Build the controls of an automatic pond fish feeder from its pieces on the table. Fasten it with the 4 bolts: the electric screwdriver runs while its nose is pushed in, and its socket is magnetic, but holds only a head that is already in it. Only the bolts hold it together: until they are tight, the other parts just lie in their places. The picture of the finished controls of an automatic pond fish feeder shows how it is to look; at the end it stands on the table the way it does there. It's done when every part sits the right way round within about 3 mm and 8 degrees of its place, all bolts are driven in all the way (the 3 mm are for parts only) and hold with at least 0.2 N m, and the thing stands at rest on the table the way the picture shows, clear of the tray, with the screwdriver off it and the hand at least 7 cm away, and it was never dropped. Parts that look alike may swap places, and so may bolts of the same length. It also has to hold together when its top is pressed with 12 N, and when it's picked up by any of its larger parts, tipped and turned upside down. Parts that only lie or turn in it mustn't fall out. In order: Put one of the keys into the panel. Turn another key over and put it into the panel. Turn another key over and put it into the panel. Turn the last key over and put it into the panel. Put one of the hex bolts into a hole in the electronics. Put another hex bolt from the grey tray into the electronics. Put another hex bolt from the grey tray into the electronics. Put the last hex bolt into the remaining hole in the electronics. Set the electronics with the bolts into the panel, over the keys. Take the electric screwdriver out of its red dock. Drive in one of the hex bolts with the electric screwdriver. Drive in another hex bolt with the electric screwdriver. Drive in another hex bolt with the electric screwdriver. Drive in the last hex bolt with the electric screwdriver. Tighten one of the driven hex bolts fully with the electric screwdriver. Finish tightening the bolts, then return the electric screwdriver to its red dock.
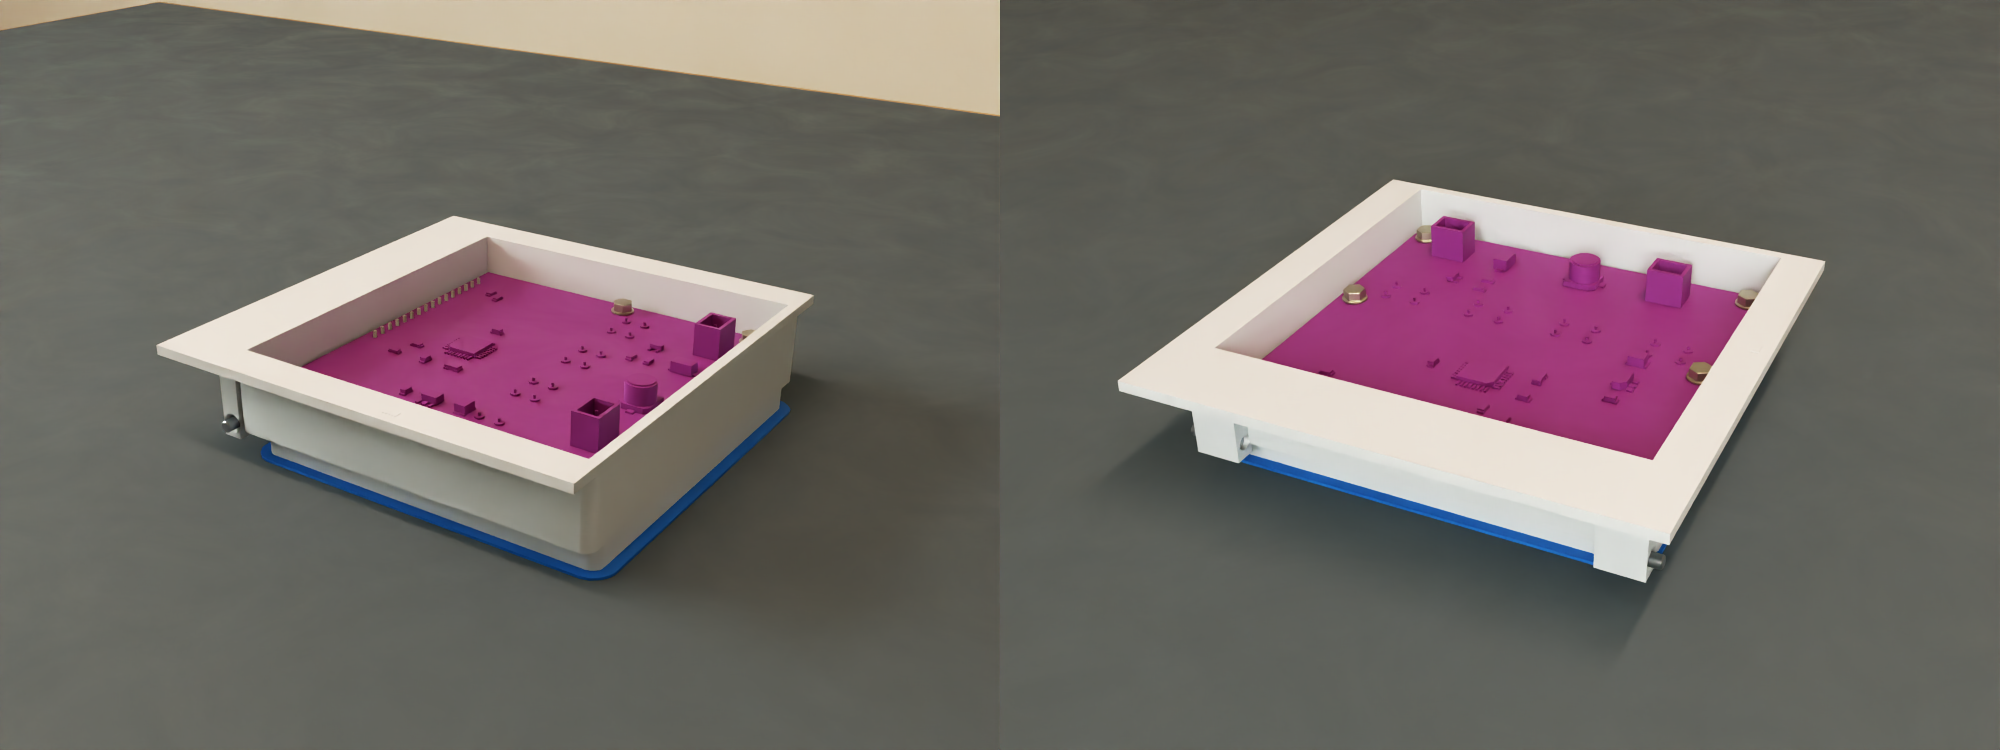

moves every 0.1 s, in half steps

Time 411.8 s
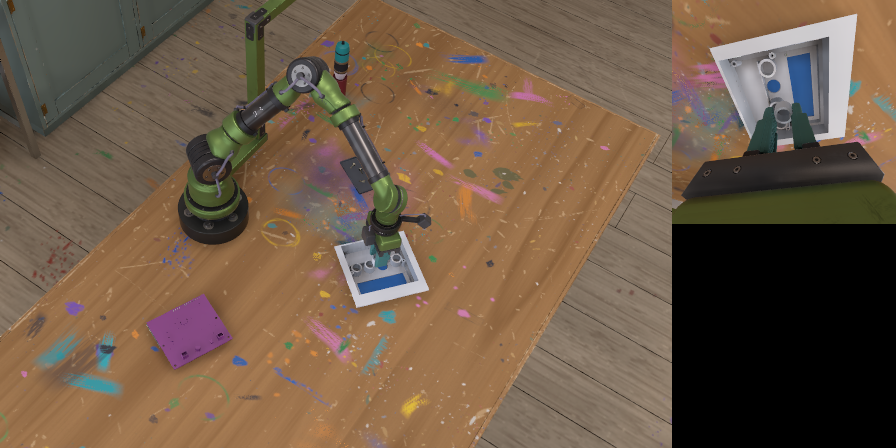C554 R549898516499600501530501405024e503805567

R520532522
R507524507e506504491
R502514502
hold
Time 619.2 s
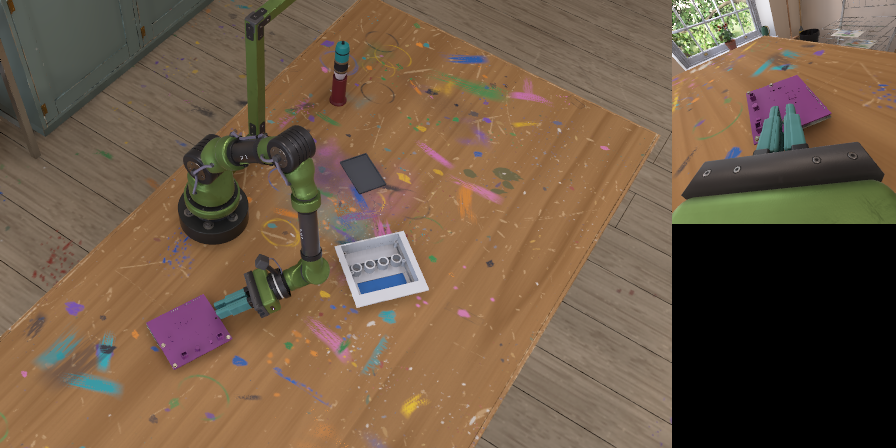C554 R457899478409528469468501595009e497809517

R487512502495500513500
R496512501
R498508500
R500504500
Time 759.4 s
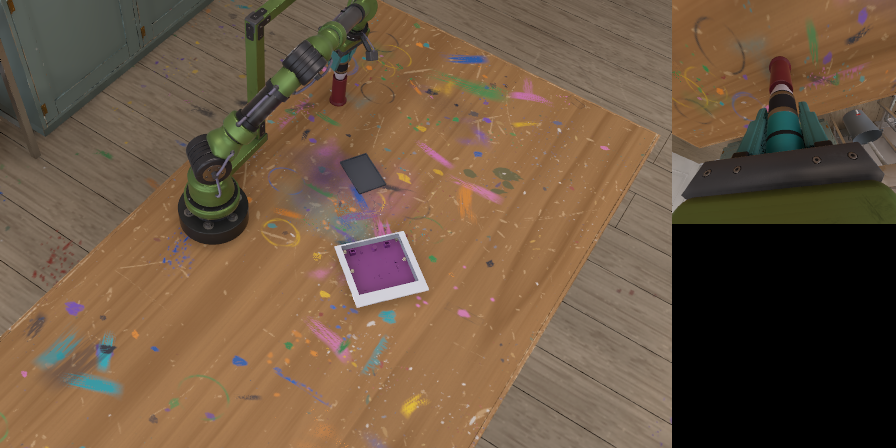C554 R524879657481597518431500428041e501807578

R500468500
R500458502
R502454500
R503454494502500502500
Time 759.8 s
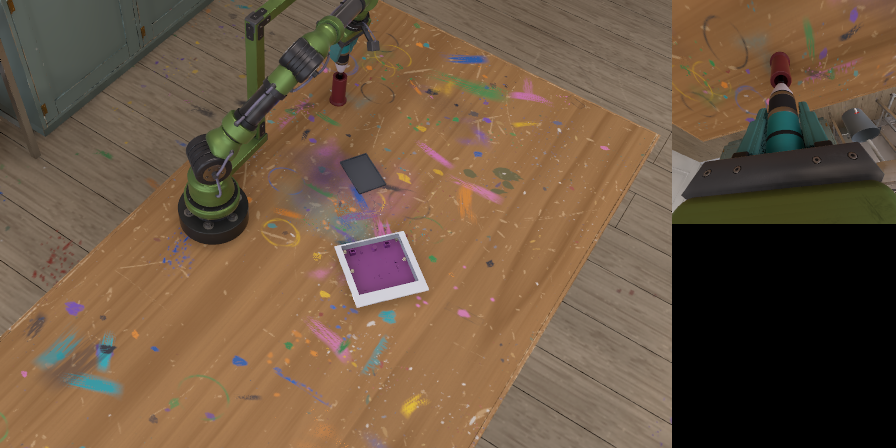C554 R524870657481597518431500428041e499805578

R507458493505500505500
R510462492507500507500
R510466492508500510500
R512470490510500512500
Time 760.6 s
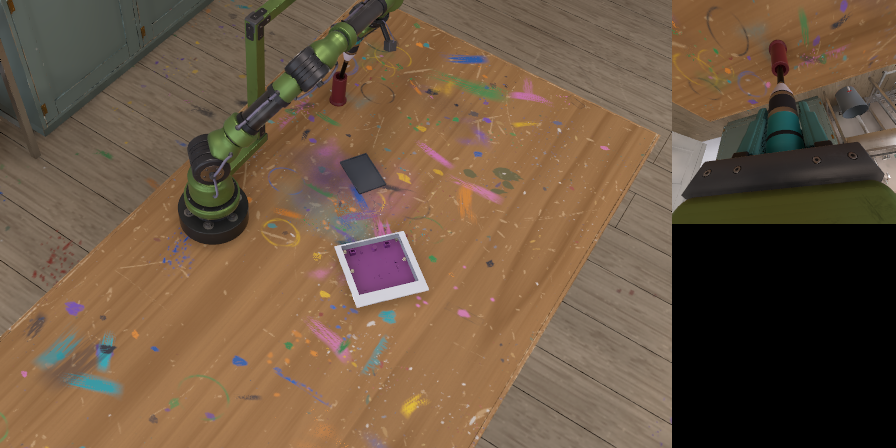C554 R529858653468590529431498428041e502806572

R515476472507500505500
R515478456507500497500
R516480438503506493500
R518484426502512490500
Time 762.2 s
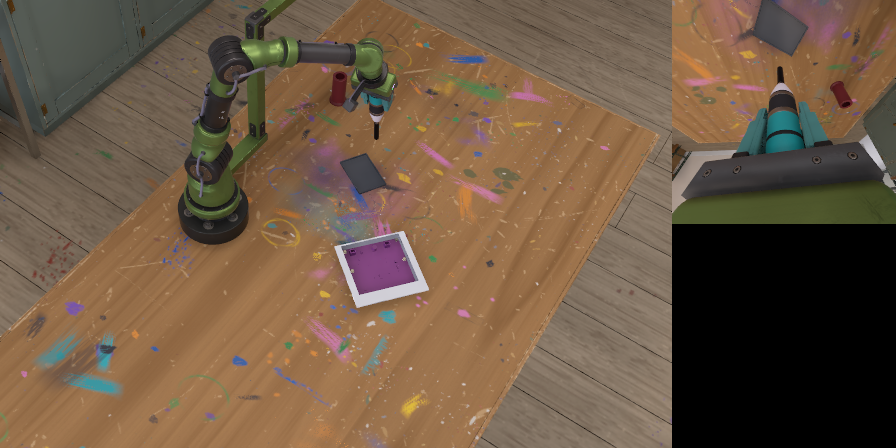C554 R546855596521593530413504549041e464783552

R516506436497564504500
R515506434497564506500
R515504434497564506500
R519504434499564504500
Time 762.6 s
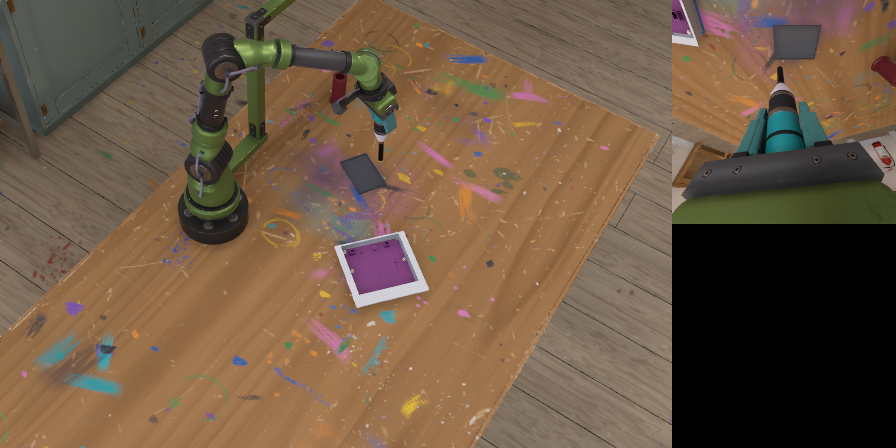C554 R550857582529594516446503584041e461782553

R521502435499564504500
R518504436499564506500
R516504436501564504500
R517506434501564504500
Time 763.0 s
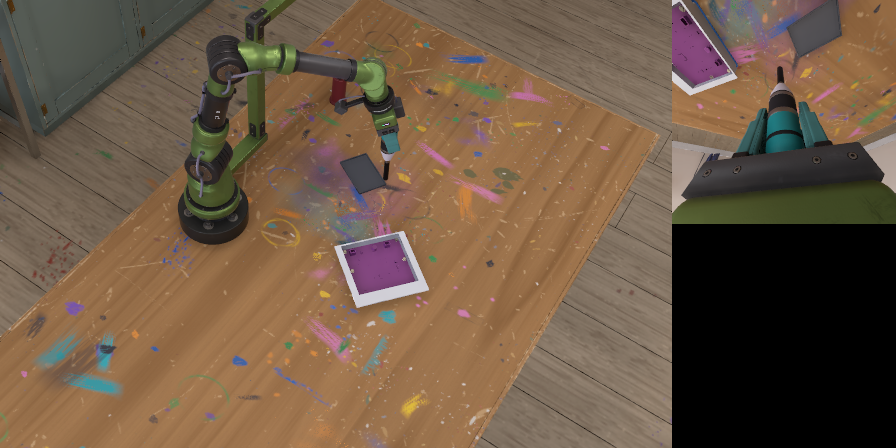C554 R553858570530595503485502599041e463783551

R517508434501564504500
R516510436501564504500
R518514438503560505500
R521516445504556503500
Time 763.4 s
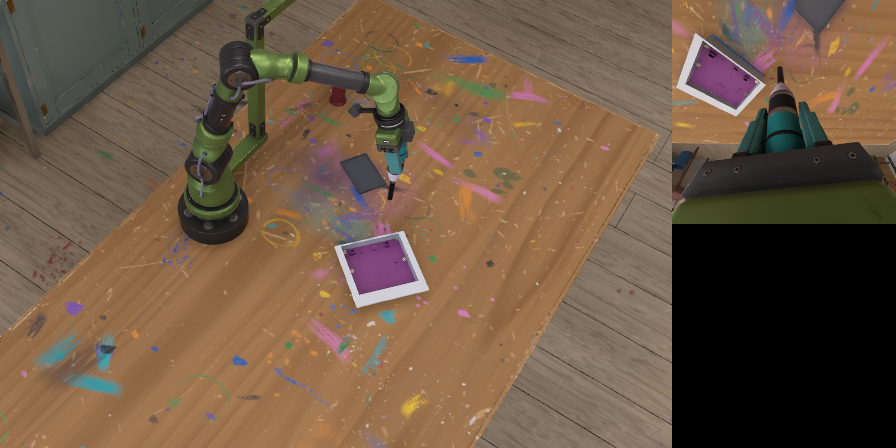C554 R558861554524597490536500593041e469784549

R516520458502544502500
R507524473500526502500
R503518486500512500500
R499508496
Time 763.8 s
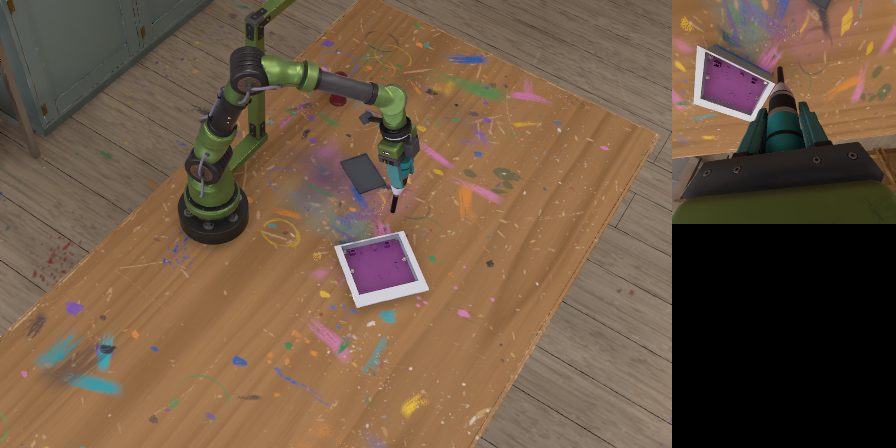C554 R560865549522597486552500585041e474785548

R498502500
hold
hold
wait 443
R496498497
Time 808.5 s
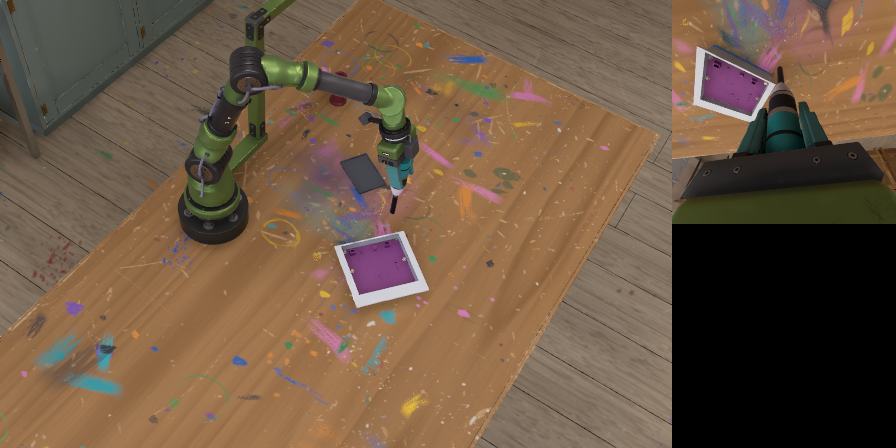C554 R559866549522597486552500585041e473785548

R488498490
R476496479
R460494466
R446494453500502500500
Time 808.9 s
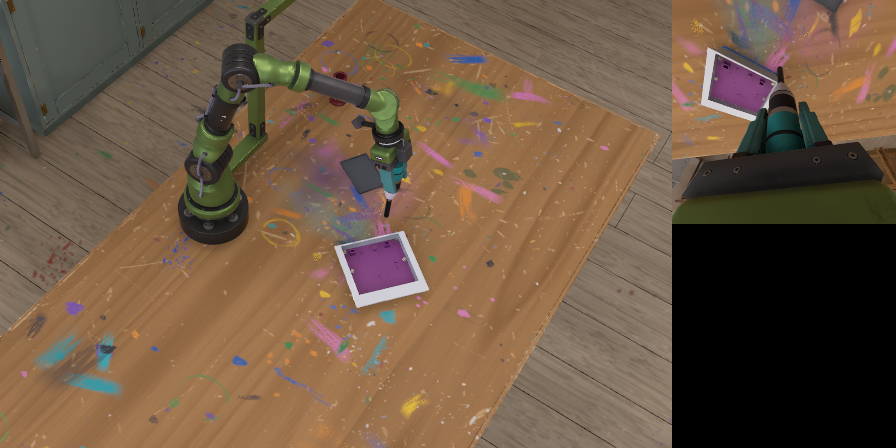C554 R554865545522597487552500585041e468784548

R439496446
R438496441500500500500
R436496439
R438498443
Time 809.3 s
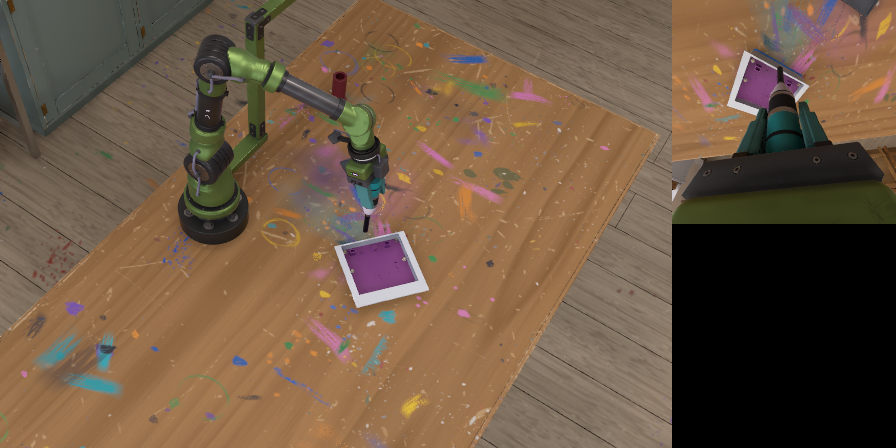C554 R541865532522597487553500585041e456782551

R444504451
R455510461500500500500
R474516479
R489518492
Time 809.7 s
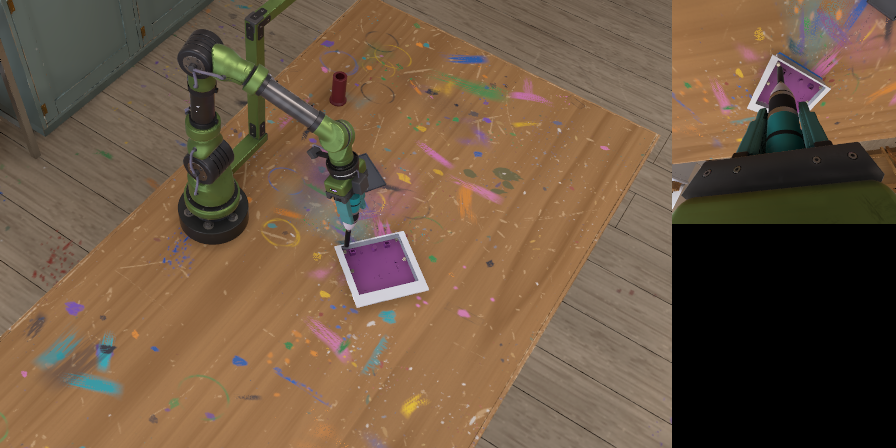C554 R531867524522597487553499585041e450781554

R496512497
R498504500
hold
hold
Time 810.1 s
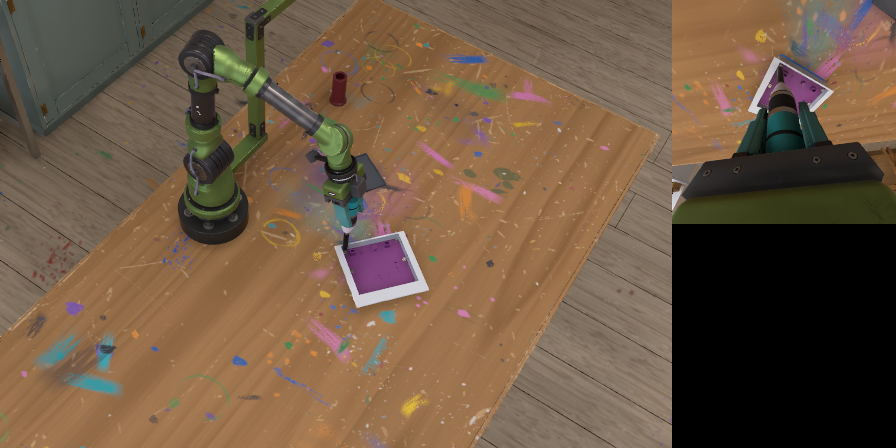C554 R531869523522597487553499585041e451781553

hold
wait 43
R502502500
R502506498
R500510498
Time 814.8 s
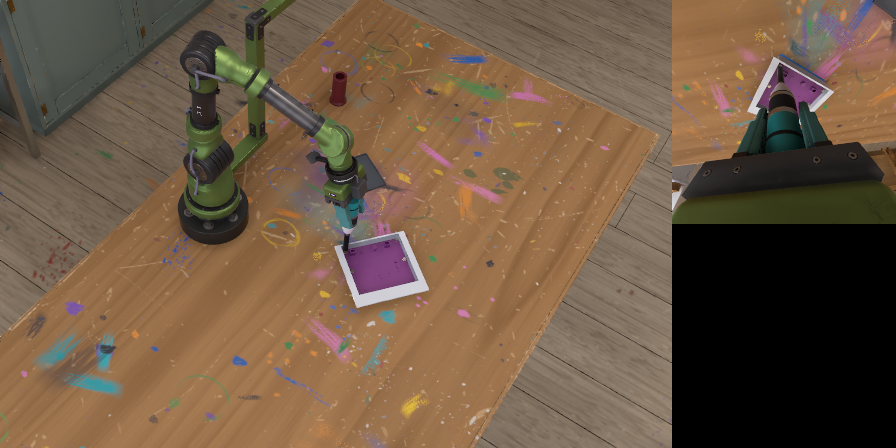C554 R531870523522597487553499585041e451781553

R500510498
R500508500
R500504500
R500502502
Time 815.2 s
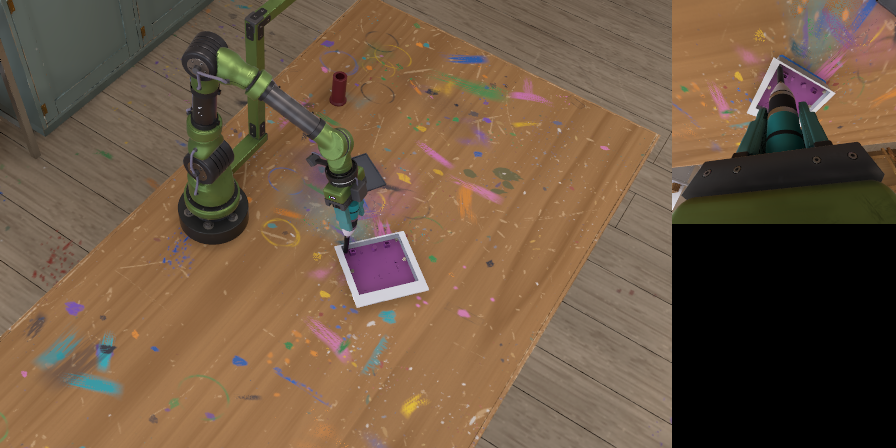C554 R531872523522597487553499585041e452781552

R500504502
hold
R500506502
R500506500
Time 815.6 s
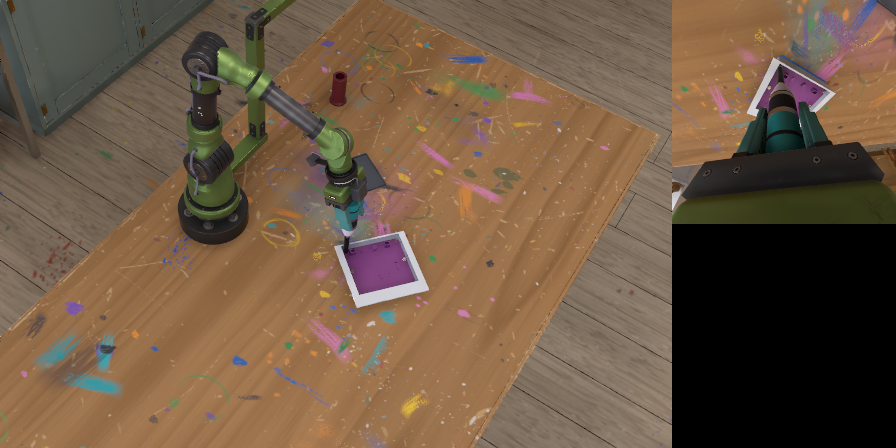C554 R531872523522597487553500585041e452781552

R500508500
hold
R500508502
R500510502
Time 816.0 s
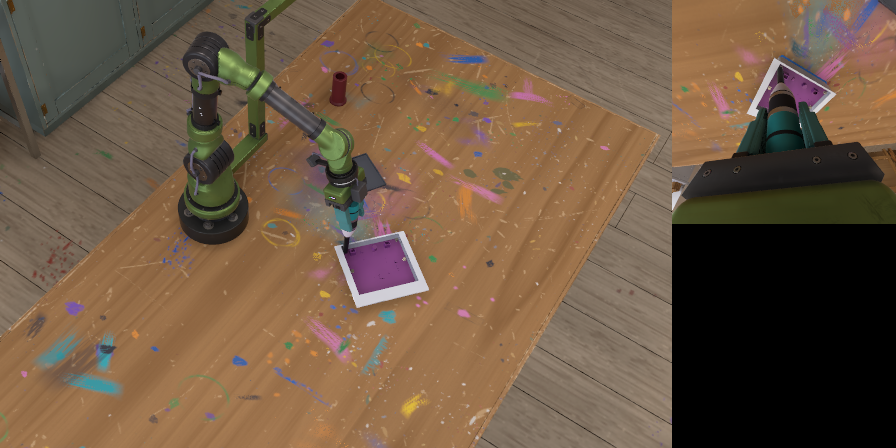C554 R531873523521597486553500585041e453781552

R499510504
R500510502
R498512500
hold
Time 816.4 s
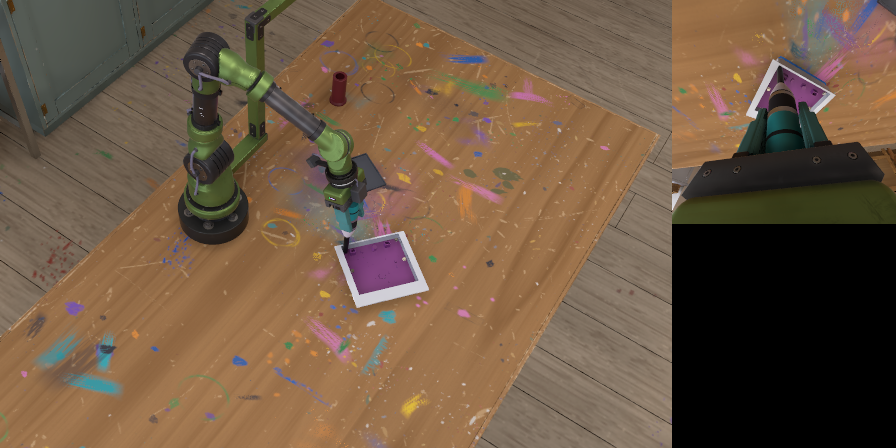C554 R531874524522597487553499585041e453782552

hold
R498506498
hold
hold
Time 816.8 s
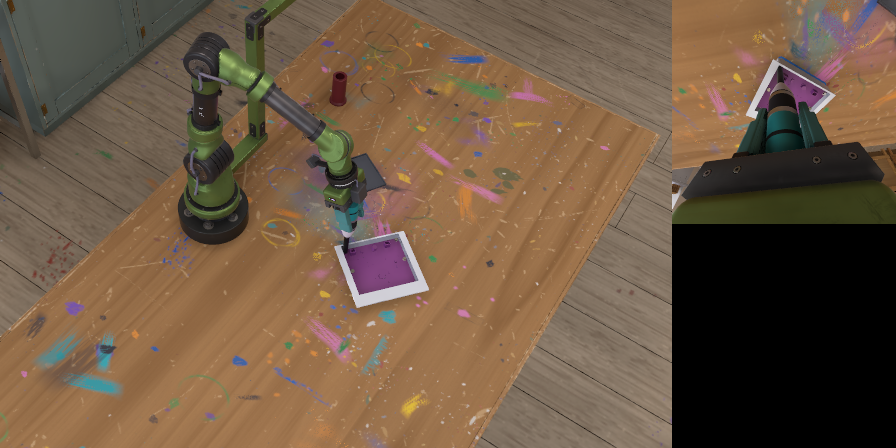C554 R531874523522597487553499585041e453782552

hold
hold
hold
hold
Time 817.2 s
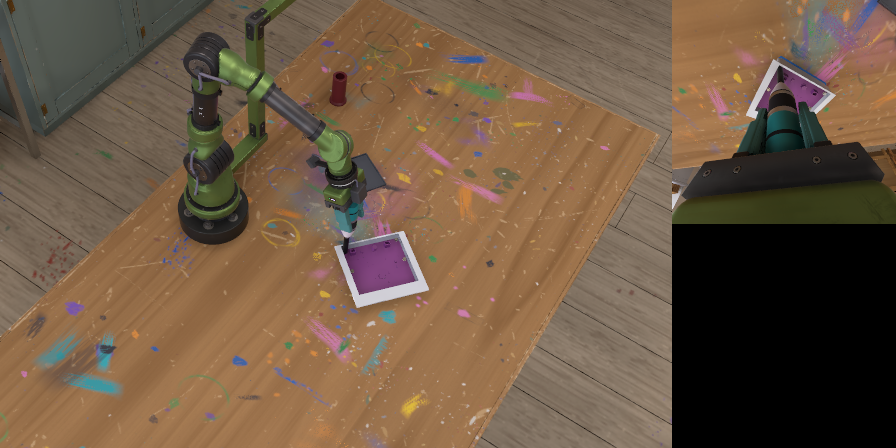C554 R531874523522597487553499585041e453782552

hold
hold
hold
hold
